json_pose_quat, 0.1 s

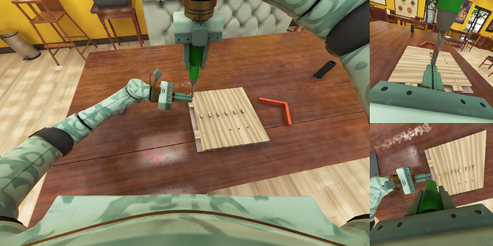R 517 -29 263, -1 0 -100, 9 -100 0, 37. L 516 -18 108, 0 -98 -21, -100 0 -1, 2. Base. Head 0 60. Camera 175 0 499, 50 0 -87, 0 -100 0
{"right": {"position": [0.517, -0.029, 0.263], "rotation": [0.001, -0.999, -0.047, 0.005], "gripper": 0.037}, "left": {"position": [0.516, -0.018, 0.108], "rotation": [0.442, 0.550, -0.551, 0.446], "gripper": 0.002}, "base": [0.000, 0.000, 0.000], "head": [0.001, 1.046]}

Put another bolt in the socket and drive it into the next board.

{"right": {"position": [0.516, -0.029, 0.264], "rotation": [0.001, -0.981, -0.194, 0.006], "gripper": 0.020}, "left": {"position": [0.516, -0.018, 0.109], "rotation": [0.444, 0.548, -0.551, 0.447], "gripper": 0.000}}
